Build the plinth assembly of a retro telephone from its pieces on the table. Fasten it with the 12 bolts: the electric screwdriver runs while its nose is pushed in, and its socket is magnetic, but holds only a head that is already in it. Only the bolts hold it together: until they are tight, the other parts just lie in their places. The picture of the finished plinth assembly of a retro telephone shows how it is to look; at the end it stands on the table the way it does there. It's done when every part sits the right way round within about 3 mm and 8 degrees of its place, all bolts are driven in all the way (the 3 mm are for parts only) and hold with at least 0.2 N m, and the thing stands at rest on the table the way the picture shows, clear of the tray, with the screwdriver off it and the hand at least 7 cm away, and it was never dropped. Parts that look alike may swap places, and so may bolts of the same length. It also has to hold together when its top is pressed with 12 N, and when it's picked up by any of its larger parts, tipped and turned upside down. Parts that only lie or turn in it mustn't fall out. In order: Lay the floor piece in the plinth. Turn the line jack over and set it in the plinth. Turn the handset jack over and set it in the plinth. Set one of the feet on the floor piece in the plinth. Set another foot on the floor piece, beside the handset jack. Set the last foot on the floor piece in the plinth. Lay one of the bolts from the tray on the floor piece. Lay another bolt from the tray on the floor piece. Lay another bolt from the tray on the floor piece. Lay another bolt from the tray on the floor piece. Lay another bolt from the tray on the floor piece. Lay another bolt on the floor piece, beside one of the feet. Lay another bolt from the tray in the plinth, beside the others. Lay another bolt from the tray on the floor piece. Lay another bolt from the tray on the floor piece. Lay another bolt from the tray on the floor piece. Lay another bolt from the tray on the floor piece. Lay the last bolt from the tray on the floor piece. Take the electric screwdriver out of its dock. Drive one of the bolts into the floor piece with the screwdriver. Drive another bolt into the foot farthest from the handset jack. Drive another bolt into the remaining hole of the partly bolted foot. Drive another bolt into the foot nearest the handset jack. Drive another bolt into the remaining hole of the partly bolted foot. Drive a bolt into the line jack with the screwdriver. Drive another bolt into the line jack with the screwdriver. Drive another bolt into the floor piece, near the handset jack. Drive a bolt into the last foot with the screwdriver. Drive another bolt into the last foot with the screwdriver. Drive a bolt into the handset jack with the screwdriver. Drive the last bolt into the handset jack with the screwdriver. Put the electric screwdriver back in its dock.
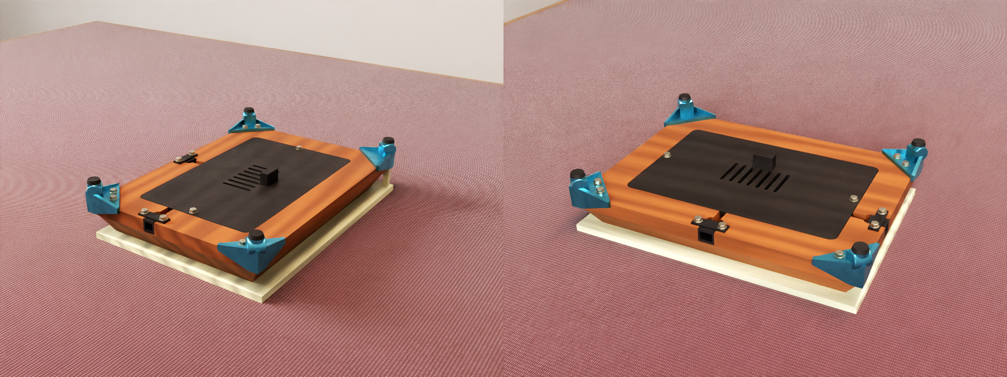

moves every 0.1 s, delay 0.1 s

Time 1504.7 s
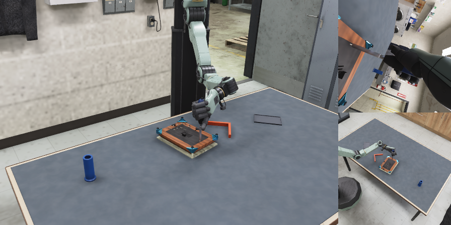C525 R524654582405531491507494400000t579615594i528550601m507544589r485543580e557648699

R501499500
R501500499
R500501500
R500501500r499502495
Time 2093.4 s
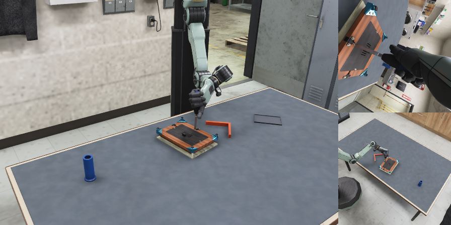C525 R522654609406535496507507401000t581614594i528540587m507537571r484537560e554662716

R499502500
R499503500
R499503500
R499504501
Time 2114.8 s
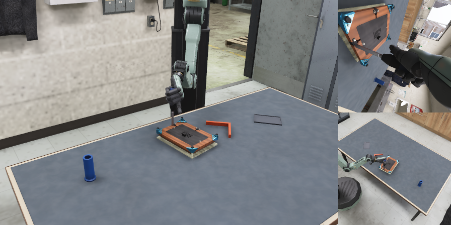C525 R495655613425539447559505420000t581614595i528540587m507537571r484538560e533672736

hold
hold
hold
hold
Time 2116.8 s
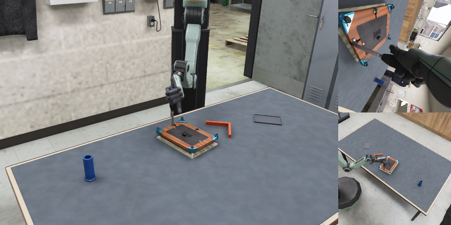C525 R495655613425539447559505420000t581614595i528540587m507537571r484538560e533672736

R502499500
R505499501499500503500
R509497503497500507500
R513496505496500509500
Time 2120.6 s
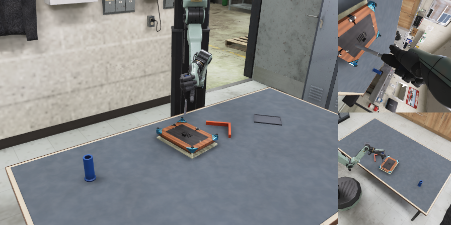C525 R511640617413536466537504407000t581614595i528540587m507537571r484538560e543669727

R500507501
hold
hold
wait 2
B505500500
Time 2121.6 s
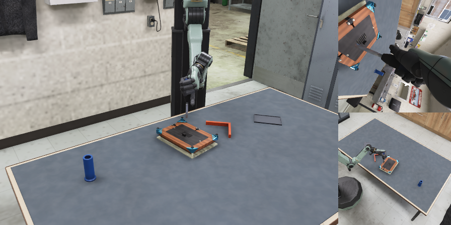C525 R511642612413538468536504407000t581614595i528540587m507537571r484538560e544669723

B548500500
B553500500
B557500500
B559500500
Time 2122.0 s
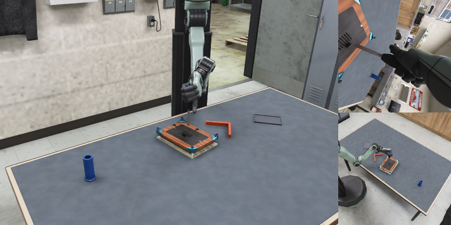C525 R512643591413538468536504407000t581614595i528540587m507537571r484538560e545669702

B559500500
B557500500
B554500500
B548500500
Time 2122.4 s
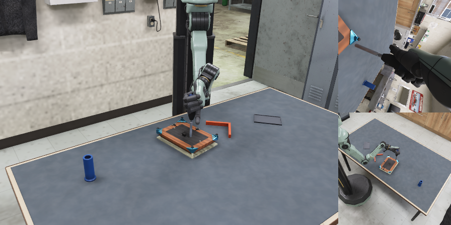C525 R514643565413538468536504407000t581614595i528540587m507537571r484538560e546669676

B541500500
B533500500
B525500500
B515500500
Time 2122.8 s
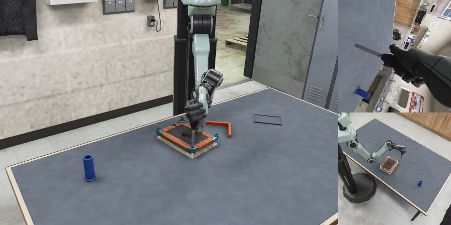C525 R515643546413538468536504407000t581614595i528540587m507537571r484538560e547669658

hold
hold
hold
hold
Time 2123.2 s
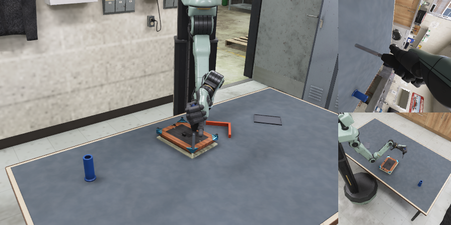C525 R515643543413538468536504407000t581614595i528540587m507537571r484538560e548669654

hold
hold
hold
hold
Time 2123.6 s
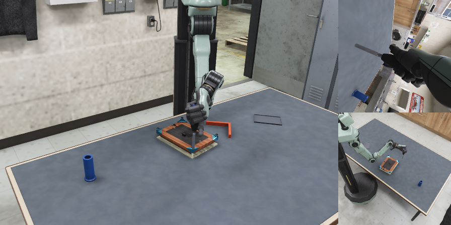C525 R515643543413538468536504407000t581614595i528540587m507537571r484538560e548669654

hold
hold
hold
R496499500
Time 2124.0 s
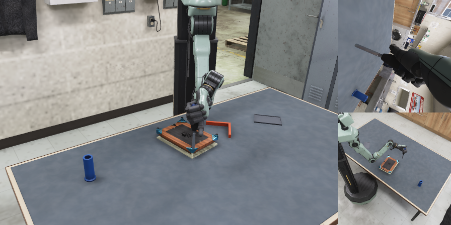C525 R515643543413538468536504407000t581614595i528540587m507537571r484538560e548669654

R485498497
R472497494
R461495491
R454494489
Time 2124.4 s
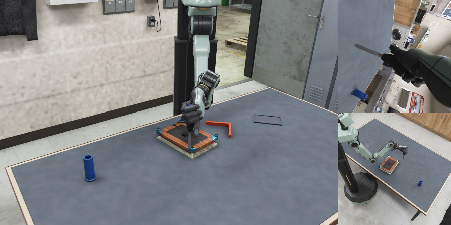C525 R509642542413538468536504407000t581614595i528540587m507537571r484538560e545669653

R452493489
R452493489
R451494490
R451494490
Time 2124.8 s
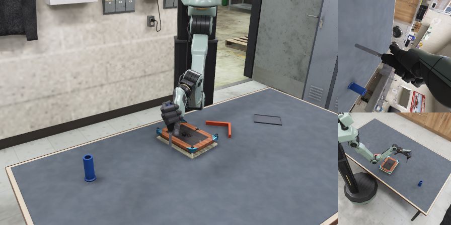C525 R488640537413538468536504407000t581614595i528540587m507537571r484538560e536665647

R452494489
R453493489
R453493489
R453492489
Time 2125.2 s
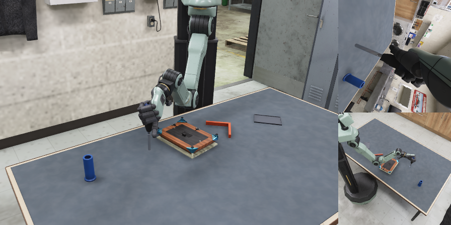C525 R466638532413538468536504407000t581614595i528540587m507537571r484538560e526660642

R454493489
R454495489
R454495489
R454494489
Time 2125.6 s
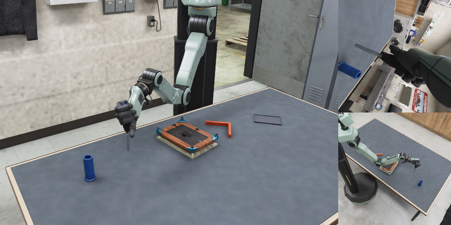C525 R445635527413538469536504407000t581614595i528540587m507537571r484538560e515653636

R454493489
R454494489
R454494489
R458495491
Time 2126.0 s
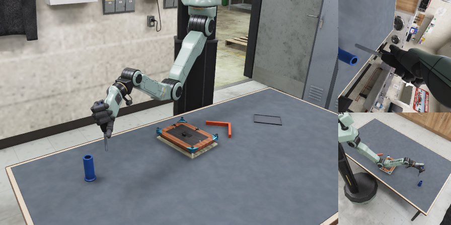C525 R424633522413538469535504407000t581614595i528540587m507537571r484538560e503643631

R467495494
R479496497
R491497499
R500499499
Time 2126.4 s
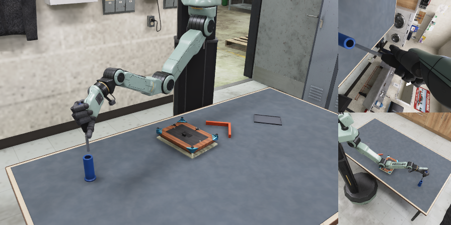C525 R409632519413538469536504407000t581614595i528540587m507537571r484538560e494633628

hold
hold
hold
hold
hold
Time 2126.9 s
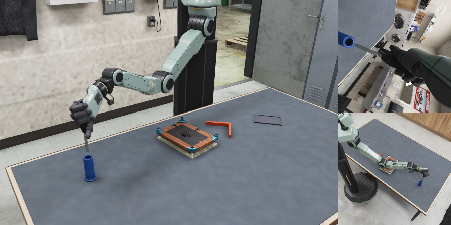C525 R409632519413538468536504407000t581614595i528540587m507537571r484538560e494633628

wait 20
R500501500
R501509500
R501518500
R501526500
R501531501
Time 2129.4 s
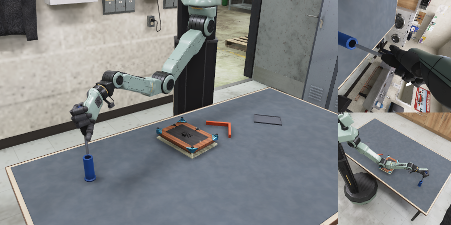C525 R409636519413538468536504407000t581614595i528540587m507537571r484538560e494634629

R501535502
R501535501
R501533500
R501527500
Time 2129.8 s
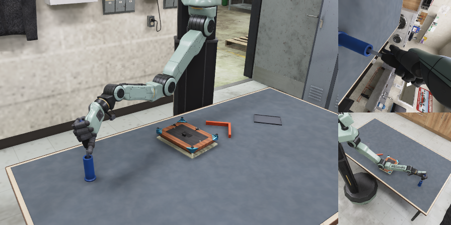C525 R409651519413538468536504407000t581614595i528540587m507537571r484538560e496638631

R501519501
R501512501
R500508501
R500506501i501501496m500502497r500501499
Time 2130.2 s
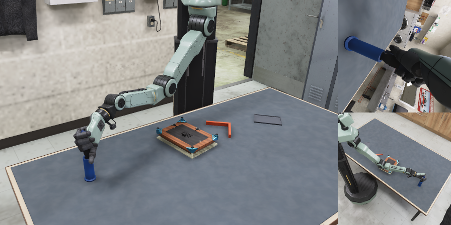C525 R409661519413538468536504407000t581614595i528540587m507537571r484538560e497640632

R500503500500500500500i500511514m499507521r501503521
Ri501535532m499529548r500519549
Ri502552534m499560556r498552560
Ri502542519m500556536r500553540
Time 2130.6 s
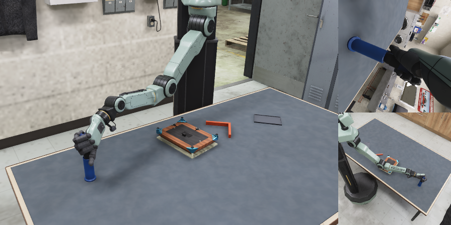C525 R409662519413537468536504407000t581614595i528552605m507545597r483541586e497640633

Rt498500500i501522507m500532510r499533515
Ri501510502m500512502r498513503
Ri500505501
Rt500500501i500502500
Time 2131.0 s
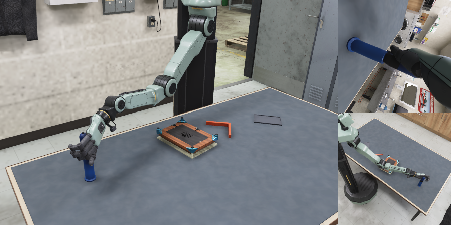C525 R409662519413538468536504407000t578615595i530595626m506599632r483592626e497640632

Rt499500501
Rt500500501
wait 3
R503500498
R511500493
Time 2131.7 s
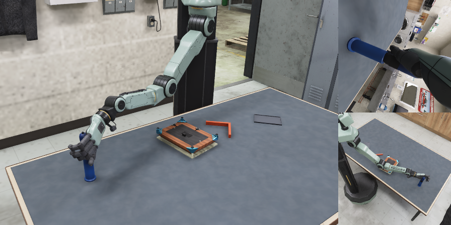C525 R409663519413538468536504407000t579614596i530597626m506601633r483594627e497640632

R519500488
R523500485t501500499
R524499485
R525499485
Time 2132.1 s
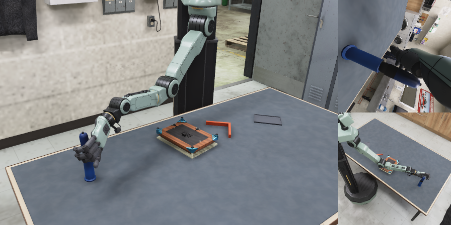C525 R416663514413538468536504407000t579614596i530597626m506601633r483594627e500640630

R523500487
R518500489
R513500492
hold
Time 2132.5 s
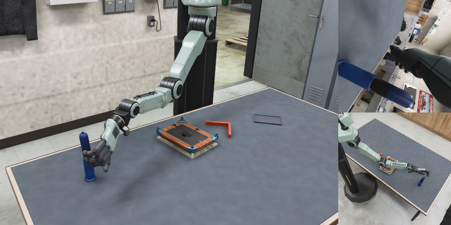C525 R425662508413538468536504407000t580614595i530597626m506601633r483594627e505640628

hold
hold
hold
hold
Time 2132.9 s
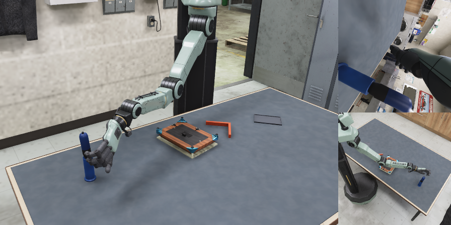C525 R427662508413538468536504407000t580614595i530597626m506601633r483594627e506640627

hold
hold
hold
hold
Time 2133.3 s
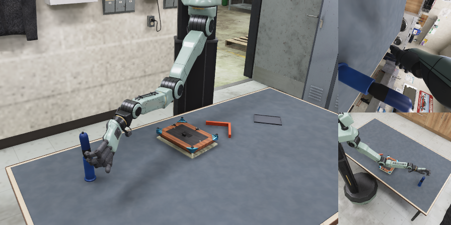C525 R427662508413538468536504407000t580614595i530597626m506601633r483594627e506640627

hold
hold
hold
hold
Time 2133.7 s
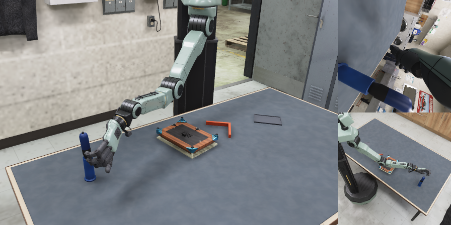C525 R427662508413538468536504407000t580614595i530597626m506601633r483594627e506640627

done
